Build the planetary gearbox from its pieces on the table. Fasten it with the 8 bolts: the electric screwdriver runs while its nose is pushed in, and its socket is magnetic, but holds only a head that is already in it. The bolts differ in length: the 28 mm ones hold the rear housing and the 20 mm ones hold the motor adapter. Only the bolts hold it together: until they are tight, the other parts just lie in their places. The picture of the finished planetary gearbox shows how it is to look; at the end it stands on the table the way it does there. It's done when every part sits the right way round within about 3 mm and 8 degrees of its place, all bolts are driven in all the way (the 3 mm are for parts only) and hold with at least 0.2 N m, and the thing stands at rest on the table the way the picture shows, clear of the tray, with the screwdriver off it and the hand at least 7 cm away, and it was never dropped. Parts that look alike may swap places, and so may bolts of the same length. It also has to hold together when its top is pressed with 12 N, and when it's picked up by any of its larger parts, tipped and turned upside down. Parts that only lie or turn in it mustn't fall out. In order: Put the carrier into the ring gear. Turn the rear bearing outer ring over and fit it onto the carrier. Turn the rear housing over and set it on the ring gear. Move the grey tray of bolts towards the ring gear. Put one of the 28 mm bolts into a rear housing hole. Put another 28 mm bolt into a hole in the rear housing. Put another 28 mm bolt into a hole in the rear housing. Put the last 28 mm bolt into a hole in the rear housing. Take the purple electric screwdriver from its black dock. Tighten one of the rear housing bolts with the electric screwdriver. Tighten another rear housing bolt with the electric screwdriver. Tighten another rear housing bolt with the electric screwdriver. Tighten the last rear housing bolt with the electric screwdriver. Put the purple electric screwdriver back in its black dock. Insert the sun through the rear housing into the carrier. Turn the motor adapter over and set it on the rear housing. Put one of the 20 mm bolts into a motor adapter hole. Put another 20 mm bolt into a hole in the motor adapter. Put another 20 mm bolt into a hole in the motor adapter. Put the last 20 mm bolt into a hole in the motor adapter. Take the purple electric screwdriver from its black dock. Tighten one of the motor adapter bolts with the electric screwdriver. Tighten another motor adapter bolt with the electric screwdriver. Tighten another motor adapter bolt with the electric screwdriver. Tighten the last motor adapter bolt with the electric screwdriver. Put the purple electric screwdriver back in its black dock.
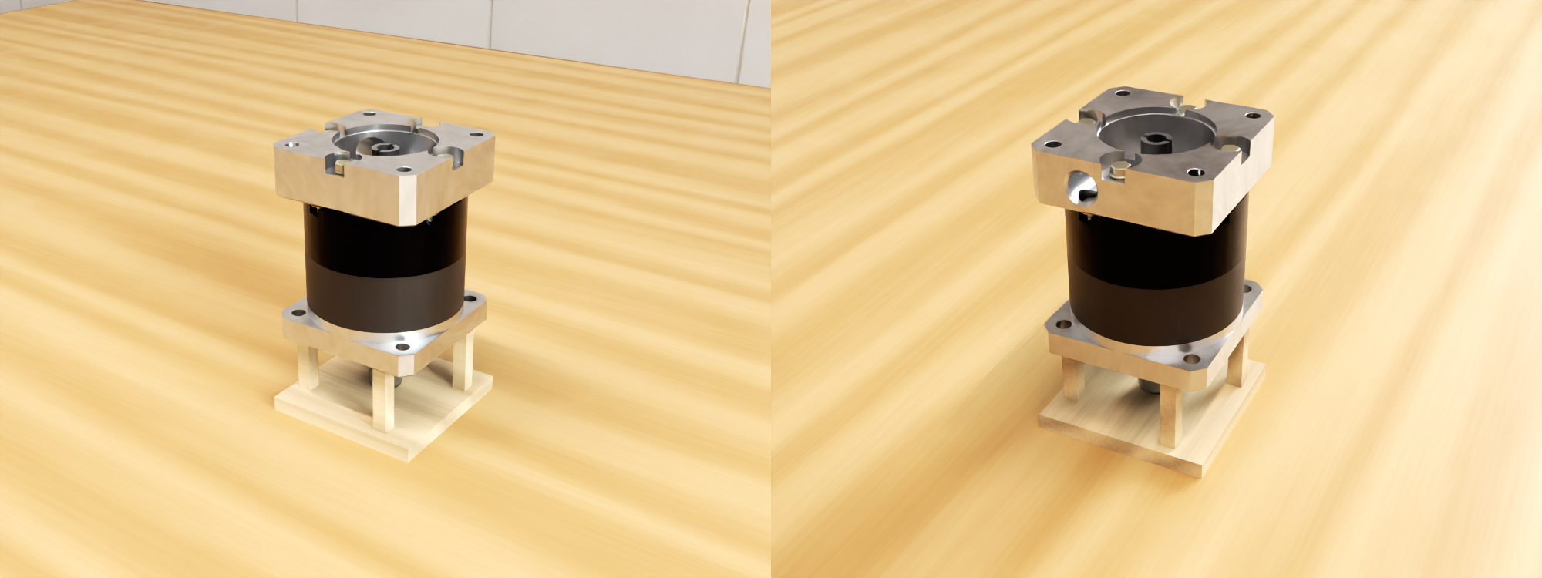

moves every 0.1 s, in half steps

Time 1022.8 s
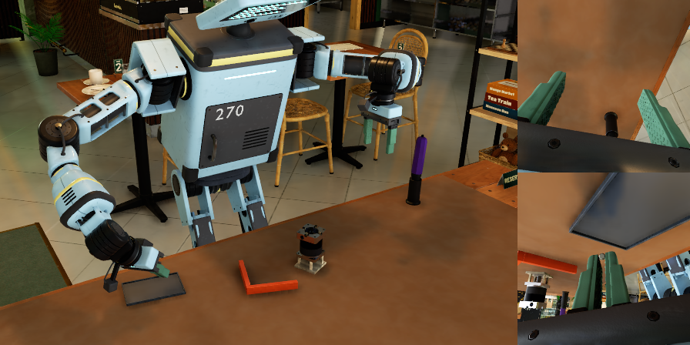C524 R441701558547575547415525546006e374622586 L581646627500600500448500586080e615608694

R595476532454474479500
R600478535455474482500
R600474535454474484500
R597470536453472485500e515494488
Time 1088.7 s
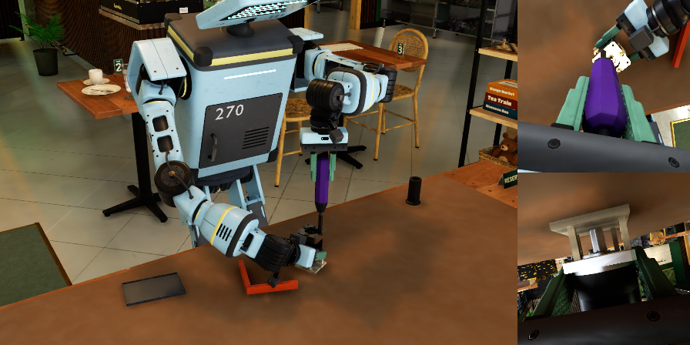C524 R534705587551543574418500557060e444653585 L537649582500600498400500499032e581605645

hold
L500510500
L500510500
L500510500
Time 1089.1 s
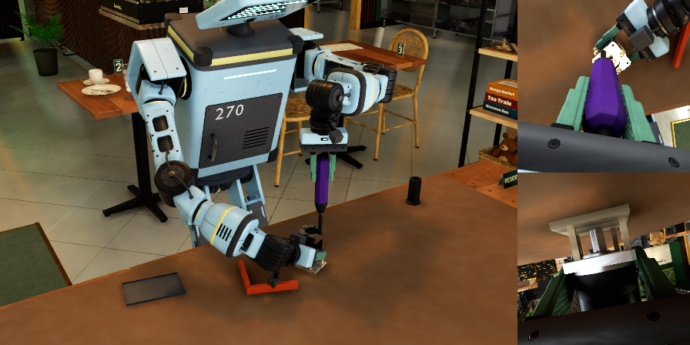C524 R534705587551543574418500557060e444653585 L537650582500600498400500499032e581605645

hold
L501510498
hold
L500510500
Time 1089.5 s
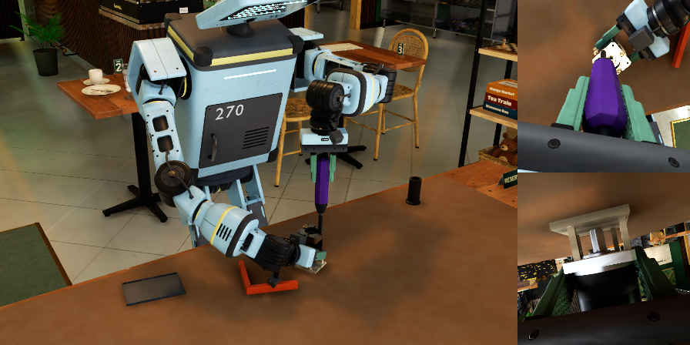C524 R534705587551543574418500557060e444653585 L537650582500600498400500499032e581605645

hold
hold
hold
hold
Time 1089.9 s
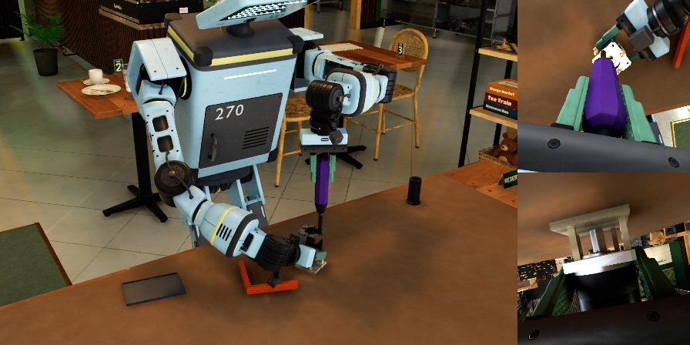C524 R534705587551543574418500557060e444653585 L537650582500600498400500499032e581605645

hold
hold
hold
hold
